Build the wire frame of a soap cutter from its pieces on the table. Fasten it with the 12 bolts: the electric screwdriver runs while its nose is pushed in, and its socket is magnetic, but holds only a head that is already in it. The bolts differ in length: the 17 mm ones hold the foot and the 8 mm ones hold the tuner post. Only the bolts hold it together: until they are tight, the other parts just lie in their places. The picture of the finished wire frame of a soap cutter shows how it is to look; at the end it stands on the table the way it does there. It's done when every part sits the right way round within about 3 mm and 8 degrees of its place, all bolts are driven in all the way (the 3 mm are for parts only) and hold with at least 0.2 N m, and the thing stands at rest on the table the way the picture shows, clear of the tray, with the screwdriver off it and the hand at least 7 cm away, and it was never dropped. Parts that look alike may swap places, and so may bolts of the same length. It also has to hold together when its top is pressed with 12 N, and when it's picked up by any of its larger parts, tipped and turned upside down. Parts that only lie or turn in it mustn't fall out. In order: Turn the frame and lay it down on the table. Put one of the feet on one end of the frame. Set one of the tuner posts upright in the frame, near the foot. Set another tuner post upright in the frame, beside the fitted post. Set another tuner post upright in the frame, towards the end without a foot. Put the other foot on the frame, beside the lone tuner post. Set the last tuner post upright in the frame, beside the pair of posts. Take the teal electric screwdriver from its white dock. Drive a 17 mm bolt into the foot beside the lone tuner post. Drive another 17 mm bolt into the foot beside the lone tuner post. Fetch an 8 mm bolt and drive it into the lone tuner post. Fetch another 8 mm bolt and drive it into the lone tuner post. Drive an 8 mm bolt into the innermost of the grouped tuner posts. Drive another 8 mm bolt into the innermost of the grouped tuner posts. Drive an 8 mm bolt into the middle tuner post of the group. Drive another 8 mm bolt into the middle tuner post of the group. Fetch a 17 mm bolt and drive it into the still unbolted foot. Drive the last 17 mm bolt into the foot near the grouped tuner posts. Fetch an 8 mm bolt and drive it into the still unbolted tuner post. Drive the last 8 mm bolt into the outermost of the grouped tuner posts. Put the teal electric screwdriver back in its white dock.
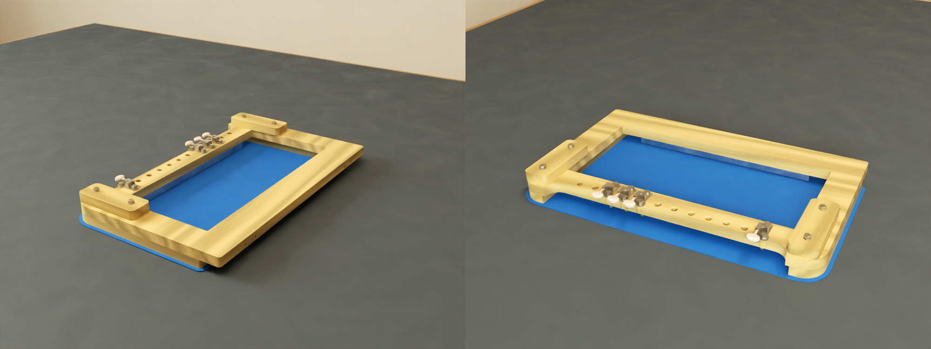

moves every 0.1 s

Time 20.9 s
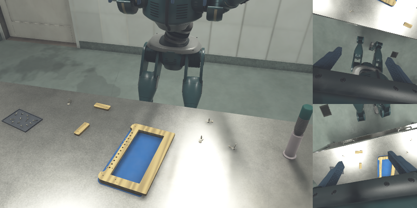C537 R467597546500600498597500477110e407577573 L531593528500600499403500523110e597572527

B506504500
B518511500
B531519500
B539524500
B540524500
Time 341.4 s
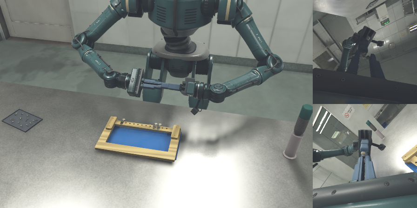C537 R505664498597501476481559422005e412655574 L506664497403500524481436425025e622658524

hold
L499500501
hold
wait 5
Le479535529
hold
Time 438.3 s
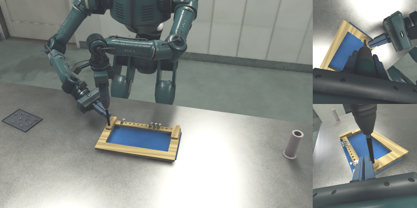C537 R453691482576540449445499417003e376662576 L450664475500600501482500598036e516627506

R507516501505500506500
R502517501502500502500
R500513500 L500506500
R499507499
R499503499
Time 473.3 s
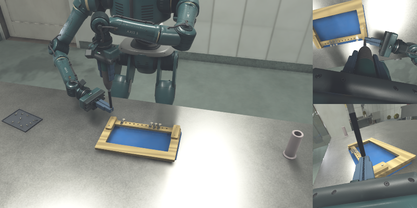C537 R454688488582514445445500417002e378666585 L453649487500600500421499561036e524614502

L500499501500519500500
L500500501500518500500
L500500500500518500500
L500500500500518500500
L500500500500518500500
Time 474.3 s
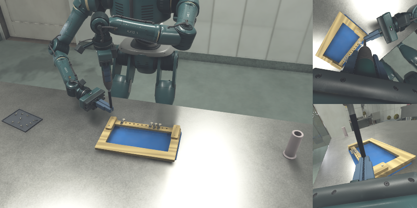C537 R454687488582514445445500417002e378667585 L453649487500600501475499597036e524613502

L500500500500506500500
hold
hold
hold
Le494518503
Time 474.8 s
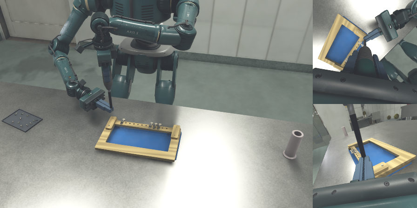C537 R454688488582514445445500417002e378667585 L453649487500600501482499598036e524613502

hold
hold
hold
hold
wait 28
R500499500500500500514
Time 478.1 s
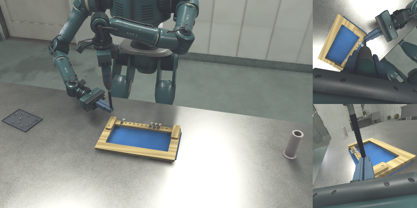C537 R454688488582514445445500417002e378667585 L453649487500600501482499598036e522618502

R500500500500500500508
hold
hold
hold
L500498501
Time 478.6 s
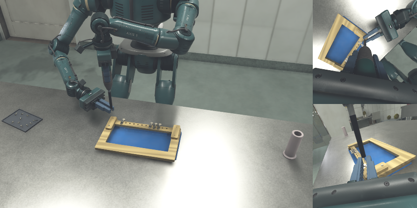C537 R454688488582514445445500417009e378667584 L453650487500600501482499598036e522618502

R500500501500500500535 L500497501e501494499
R499500502 L500496500
R495500504
R490501507 L500499500
R486500510
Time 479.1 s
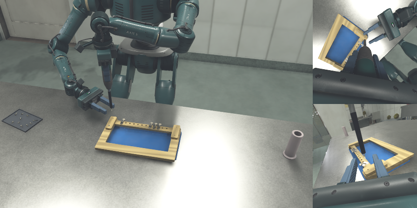C537 R452688490582514445445500417039e376666587 L453649487500600501482499598036e523616502

R486499509 L500503500e502497499
R490500507 L501509500e505495499
R494500504 L502515500e507495499
Re498499501 L501519500e507496499
L501516500
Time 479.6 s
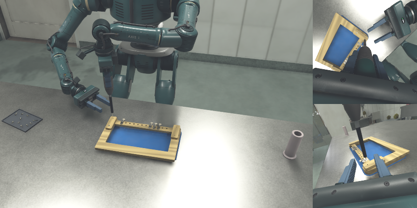C537 R447688493582514445445500417044e374665590 L453657487500600501482499598036e525615502

R500500500 L500507499
L500502500
L500502501
hold
L500500500
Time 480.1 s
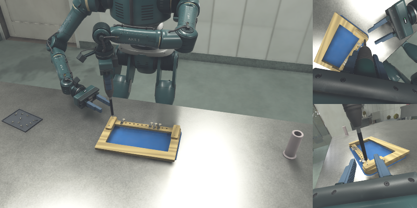C537 R447688493582514445445500417044e374665590 L453659487500600501482499598036e526616502

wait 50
L500500501
L500501501
L500501500
hold
L500500500
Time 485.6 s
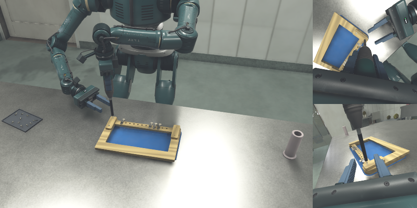C537 R447688493582514445445500417044e374665590 L453659487500600501482499598036e526616502

L500501500
L500501500
L500501500
hold
L500500500
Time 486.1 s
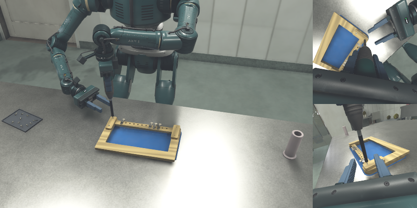C537 R447688493582514445445500417044e374665590 L453660487500600501482499598036e526617502

L500500500
hold
hold
hold
hold
Le496517503
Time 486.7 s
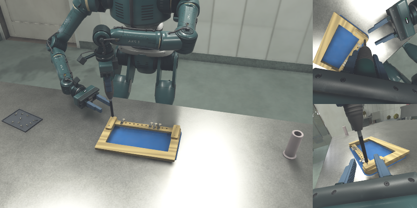C537 R447688493582514445445500417044e374665590 L453661487500600501482499598036e526617502

hold
hold
hold
hold
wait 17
L500500501
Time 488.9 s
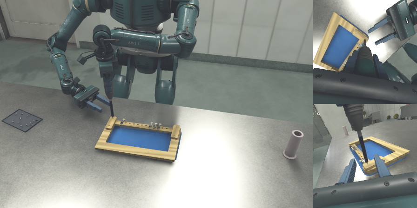C537 R447688493582514445445500417044e374665590 L453661487500600501482499598036e525621503

L500503501
L500505500
L500506500
L500506500
L500507500
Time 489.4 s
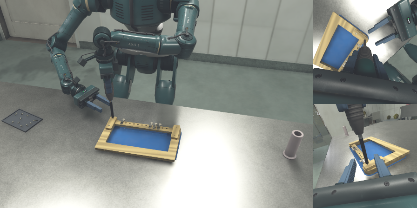C537 R447688493582514445445500417044e374665590 L453663487500600501482499598036e525622503

hold
hold
hold
L500505500
hold
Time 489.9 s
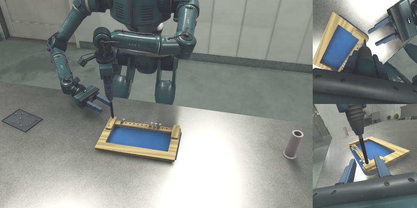C537 R447688493582514445445500417044e374665590 L453663487500600501482499598036e525623503

L500505500
hold
hold
hold
L500505500e497516504
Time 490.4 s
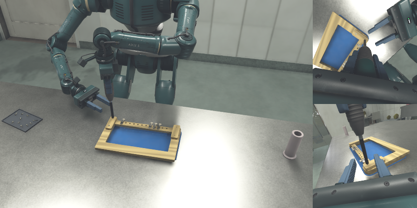C537 R447688493582514445445500417044e374665590 L453663487500600501482499598036e525623503

hold
hold
R500500499500500500462
R501501496501500501500 L500505500
R501502491503500504500 L500506500
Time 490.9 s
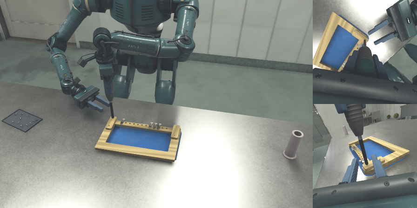C537 R448688492582516445445500417030e373665589 L453663487500600500482500598036e524626504

R502504483505500507500
R502506477507500510500
R503507471508500512500
R502507468509500514500
R502507467510500515500 L501506500
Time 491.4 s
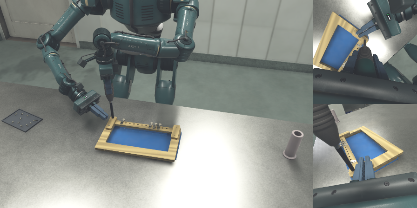C537 R450691478576540450445500416003e371654571 L453664487500600500482500598036e524626504

R502508467510500515500
R501511471509500513500
R501513476507500510500
R500515487504500506500
R499515496 L500506500
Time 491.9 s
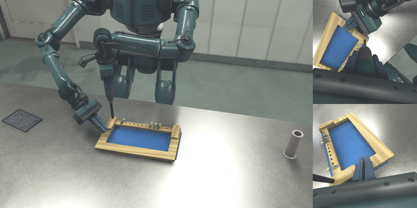C537 R450697466568559456445500416003e378644553 L453664487500600501482499598036e524626504

R499512500
R500507500
hold
R500502500
hold
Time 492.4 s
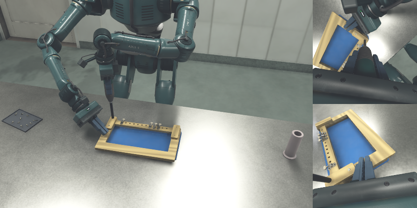C537 R450700466568559455445499416003e379646553 L453664487500600500482500598036e524627504

L500506500
hold
hold
hold
L500506500
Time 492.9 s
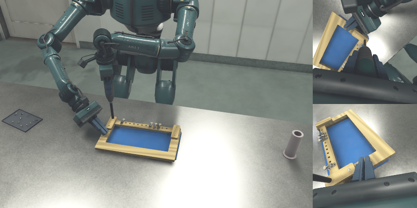C537 R450700466568558455445499416003e379646553 L453664487500600500482500598036e524627504

hold
hold
hold
L500506500
hold
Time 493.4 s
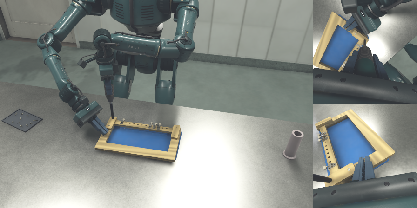C537 R450700466568558455445499416003e379646553 L453665487500600500482500598036e524627504

hold
hold
L500506499
hold
L500506500
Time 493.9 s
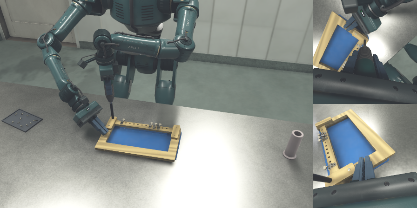C537 R450700466568559455445499416003e379646553 L453665487500600501482499598036e524627504

hold
hold
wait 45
L500504500
L500500500e502496499
L500496499
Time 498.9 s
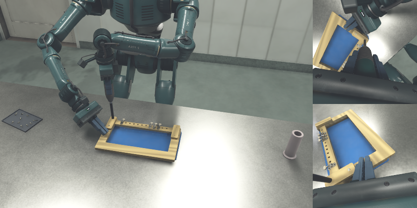C537 R450700466568558455445499416003e379646553 L453664487500600500482500598036e524626504

L500492500e502489497
R499499501 L501484500e503482496
R498493502 L501472499e503471495
R496483503501502500507 L507468496e508463494
R491474504505504499500 L517468490e517465495
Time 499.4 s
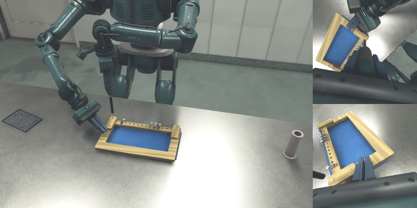C537 R449696466567559455444500417003e377643554 L454654486500600501482499598036e526614502

R485474505510507497500 L522473487
R480486506517512496500 L519482490e516485499
R476498507523517495500e486480500 L512490495
R473501507525520494500 L504496498e504494500
R471504508526522494500e487484501
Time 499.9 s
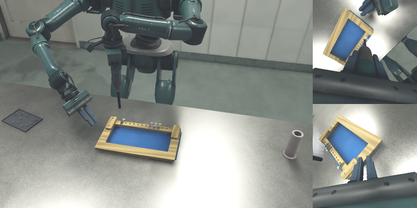C537 R438690469561568461427530439010e370631555 L462646482500600501482499598036e533607501

R470500506525524495500 Le501495500
R471504509526525496500e491486501
R470500506524526497500 Le501496500
R471503508524527497500
R469499506522528497500
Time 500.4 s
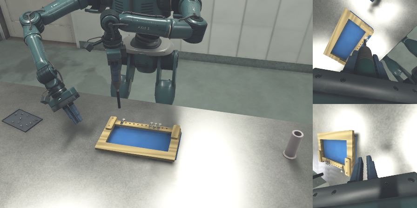C537 R423691472551580468414551491010e365621555 L462645482500600501482499598036e533606501

R470503508522528498500
R470501507521529498500
R470501507520530499500
R470501507519531500500
R471501507518531501500
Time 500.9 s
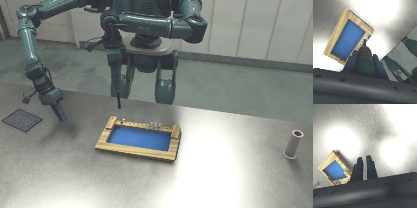C537 R406692475538589477430545555010e364614556 L462646482500600501482499598036e533606501

R471501508517531501500
R471501508515532502500
R470500508515533503500
R471500508514533503500
R472500508512533504500
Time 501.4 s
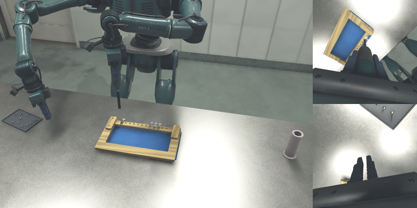C537 R388692479522597487482518597010e363609556 L462646482500600501482499598036e533606501

R471501508512533505500
R470500507511533506500
R471500507509533506500
R474501507507531506500
R479506506506525505500
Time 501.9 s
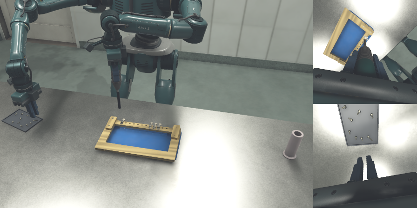C537 R373693483508600495536502593010e364607554 L462646482500600501482499598036e533606501

R484518504504518504500
R490526503502511503500
R495523501501505502500
R499515500500502501500
R500507500
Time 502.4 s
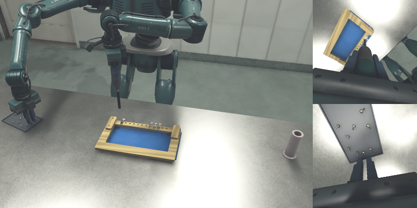C537 R367703485502600499558500582010e367612552 L462646482500600501482499598036e533606501

hold
hold
hold
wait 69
R501500500499500498500
R501501500497499495500
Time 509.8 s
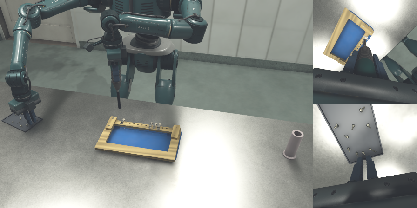C537 R367703485504600498558500582010e367613552 L462646482500600501482499598036e533606501

R500501501494499492500
R501501501492499489500
R501500500491498486500
R501501500490498485500
R500500500490499486500
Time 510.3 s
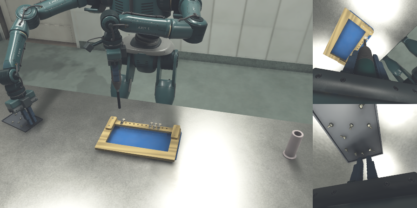C537 R367704485527595483555499583010e361617560 L462646482500600501482499598036e533606501

R500500500491499488500
R500501500494499492500
R500503500497499496500
R500504500499500498500
R500504500
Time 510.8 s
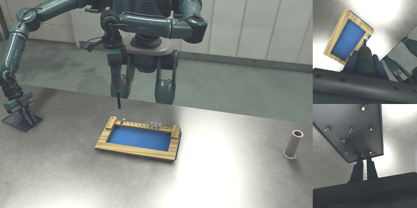C537 R367705485537590477554500584010e359621564 L462646482500600501482499598036e533606501

hold
hold
R501500500500500500497
hold
R500500500
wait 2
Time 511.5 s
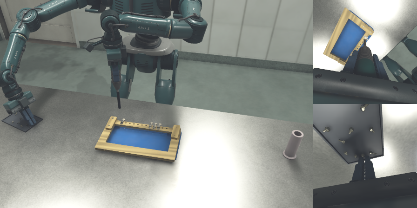C537 R367706485537590477554500584004e359621564 L462646482500600501482499598036e533606501

R499500501
R497500502
R496500503500500501500
R496500503501500502500
R498500502503500505500
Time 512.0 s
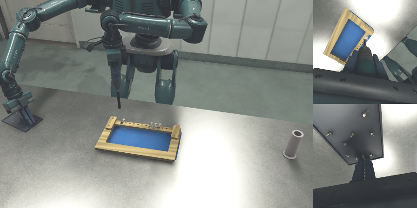C537 R365706486535591478554500584004e359621565 L462646482500600501482499598036e533606501

R499501501506500509500
R499501500508500511500
R499501501509500513500
R498501501509500514500
R498501501509500514500
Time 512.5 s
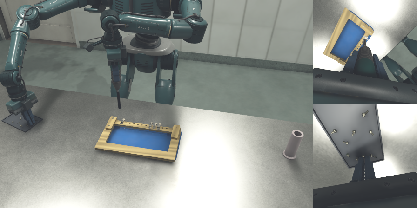C537 R365706487513599492554500584004e362616558 L462646482500600501482499598036e533606501

R498500501507500512500
R498500501505500509500
R499501501504500505500
R500502500502500502500
hold
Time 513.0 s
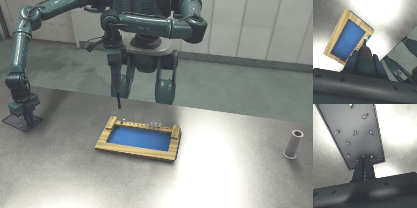C537 R364707487502600499554500584004e366615553 L462646482500600501482499598036e533606501

hold
R500501501500500500495
hold
hold
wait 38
R500499500
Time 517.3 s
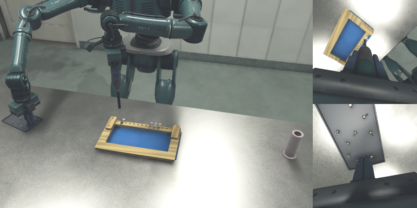C537 R364707487502600499554500584002e366615553 L462646482500600501482499598036e533606501

R500493500
R501485500500499500500
R505476500499496499500
R509471500498491497500
R516480500495483494500
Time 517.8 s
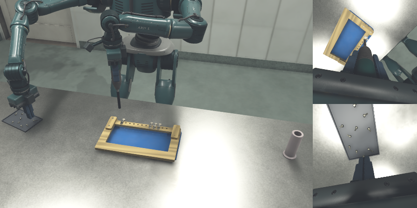C537 R367696487505600497545501589002e363609555 L462646482500600501482499598036e533606501

R524492499493476492500
R530499500491471492500
R533498499488468492500
R534498500486468492500e493503511
R534498500485468493500
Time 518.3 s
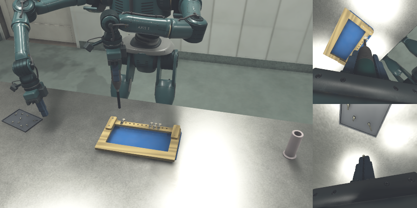C537 R385695486524596485492518598002e359610562 L462646482500600501482499598036e533606501

R534498499483468494500
R534498499482468495500
R533497499481469496500
R534497499479470497500
R533498499478471498500
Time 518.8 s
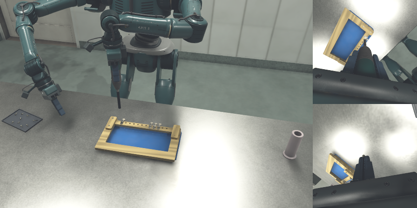C537 R404693486544585472444551565002e356615567 L462646482500600501482499598036e533605501

R533498500477471499500
R533498500475472500500
R534497500474474500500
R534497500473475501500 L500499500500497500500
R533497500472476502500 L500499500500494500500
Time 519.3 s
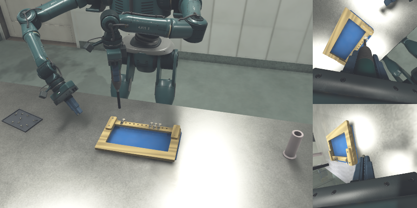C537 R423691486561569461425567502002e357624570 L462646482500600501479499598036e533605501

R534496501471477502500 L501499500500489500500
R533496501470479503500 L501499499500484500500
R533496500468481504500 L500499499500477500500
R533496500467482505500 L500499500500472500500
R533496501467483505500 L500499500500469500500
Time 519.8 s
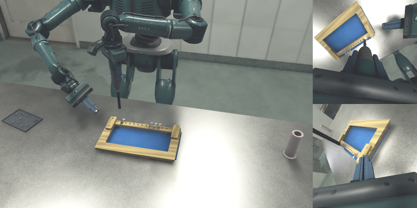C537 R441689487573548452432544441002e361639574 L463646482500600501443499582036e533606501

R532496501467485505500 L500499499500467500500
R530496500469488505500e518535509 L500499499500469500500
R527497499472490505500 L500499500500472500500e500500500
R529497494479493504500e522525498 L500499500500477500500
R531497488486496503500 L500498500500483500500e500499500
